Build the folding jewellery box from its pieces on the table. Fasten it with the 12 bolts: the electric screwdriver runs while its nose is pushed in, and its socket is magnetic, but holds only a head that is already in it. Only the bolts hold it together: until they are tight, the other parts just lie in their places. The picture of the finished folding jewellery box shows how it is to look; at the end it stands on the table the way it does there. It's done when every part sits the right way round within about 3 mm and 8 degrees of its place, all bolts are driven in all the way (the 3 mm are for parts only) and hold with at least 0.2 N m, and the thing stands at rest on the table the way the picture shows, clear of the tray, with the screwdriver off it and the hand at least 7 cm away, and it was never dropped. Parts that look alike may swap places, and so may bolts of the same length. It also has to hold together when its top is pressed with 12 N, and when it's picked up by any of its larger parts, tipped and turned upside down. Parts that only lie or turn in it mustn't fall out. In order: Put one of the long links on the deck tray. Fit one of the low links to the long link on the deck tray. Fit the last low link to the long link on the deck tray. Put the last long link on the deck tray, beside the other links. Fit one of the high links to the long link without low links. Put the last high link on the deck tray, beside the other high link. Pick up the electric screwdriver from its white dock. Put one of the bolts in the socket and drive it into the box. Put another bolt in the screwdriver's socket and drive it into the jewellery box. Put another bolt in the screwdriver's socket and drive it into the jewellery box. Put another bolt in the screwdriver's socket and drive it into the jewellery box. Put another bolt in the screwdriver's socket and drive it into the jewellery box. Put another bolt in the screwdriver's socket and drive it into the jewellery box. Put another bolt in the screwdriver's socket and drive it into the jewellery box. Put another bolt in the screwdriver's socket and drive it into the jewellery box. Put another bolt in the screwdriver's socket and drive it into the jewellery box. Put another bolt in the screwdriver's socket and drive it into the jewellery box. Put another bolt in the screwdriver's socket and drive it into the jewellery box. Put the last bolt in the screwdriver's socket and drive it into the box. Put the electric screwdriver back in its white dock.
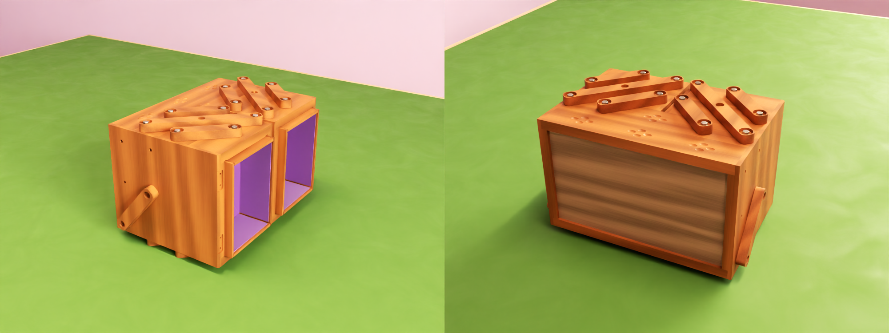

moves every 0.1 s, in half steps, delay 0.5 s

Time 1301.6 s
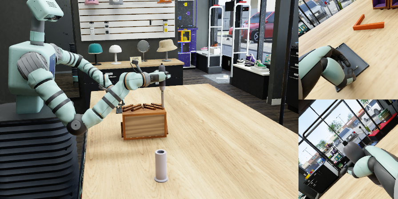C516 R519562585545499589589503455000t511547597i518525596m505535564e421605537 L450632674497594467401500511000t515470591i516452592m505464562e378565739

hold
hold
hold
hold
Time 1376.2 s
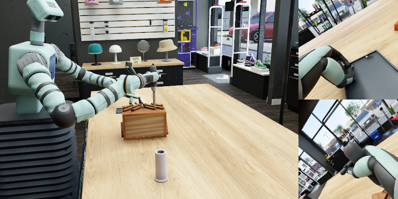C516 R504561586512497599599502488000t511547597i518525596m505535564e420583502 L479636684518594470402514483000t515468590i515453592m505464562e383586728

Lm500500498
Li500501499
Ri502492494 Lm500500498
L500500500
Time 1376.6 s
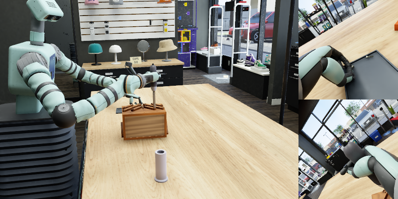C516 R504561586512497599599502488000t511547597i518525596m505535564e420583502 L479636684519594470403514482000t515466590i516455592m505464561e383586728

hold
hold
hold
Le485536478
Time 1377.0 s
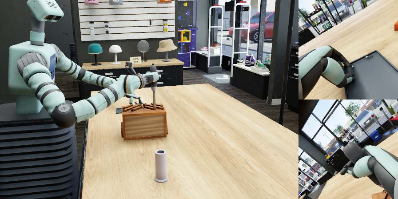C516 R504561586512497599599502488000t511547597i518525596m505535564e420583502 L479636684519594470402514483000t515467590i516456592m505464559e383586728

hold
L498498498
hold
hold
